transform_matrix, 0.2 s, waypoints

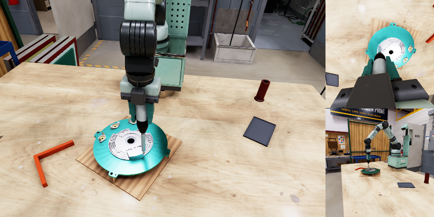R 482 14 215, -1 0 -100, -2 -100 0, 35. Camera 916 107 600, -78 -6 -62, -11 99 3
matrix: 1.000 -0.022 -0.009 0.482 -0.022 -1.000 -0.003 0.014 -0.009 0.003 -1.000 0.215; gripper: 0.035

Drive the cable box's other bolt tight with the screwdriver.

gripper: 0.000
